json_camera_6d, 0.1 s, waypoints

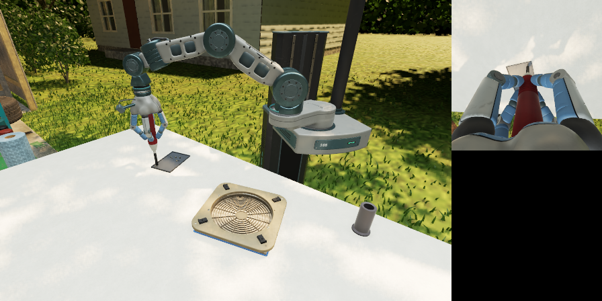R -285 -59 927, 4 88 48, -12 -47 87, 27, tips 0 -21 156, 24 0 156, 0 26 156, -23 0 157. Base. Camera 523, 0 -88 -47
{"arm": {"position": [-0.285, -0.059, 0.927], "rotation": [-0.991, 0.094, -0.091, -0.125, -0.470, 0.874], "gripper": 0.027, "thumb": [0.000, -0.021, 0.156], "index": [0.024, 0.000, 0.156], "middle": [0.000, 0.026, 0.156], "ring": [-0.023, 0.000, 0.157]}, "base": [0.000, 0.000, 0.000]}

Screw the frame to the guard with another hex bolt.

{"arm": {"position": [-0.286, -0.059, 0.926], "rotation": [-0.873, -0.197, 0.445, 0.486, -0.421, 0.766], "gripper": 0.013, "thumb": [0.001, 0.000, 0.144], "index": [-0.016, 0.000, 0.127], "middle": [0.004, -0.012, 0.131], "ring": [0.014, 0.000, 0.133]}, "base": [0.000, 0.000, -0.001]}
